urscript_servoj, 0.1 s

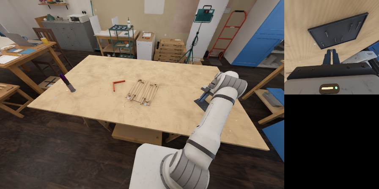R joints 28 62 58 9 98 -147, 588 -236 45, -45 42 -79, -84 -51 21, 6. Torso joints 405. Base. Head 10 48. Camera 1 164 675, 66 12 -74, 18 -98 0
servoj([0.4809, 1.0784, 1.0109, 0.1613, 1.7019, -2.5610])
rq_move(241)
set_torso([0.405])
set_base([0.000, 0.000, 0.0000])
set_head([0.1825, 0.8363])

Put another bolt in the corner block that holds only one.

servoj([0.3733, 1.0047, 1.1491, 0.0542, 1.6355, -2.4470])
rq_move(255)
set_base([0.000, 0.000, -0.0001])
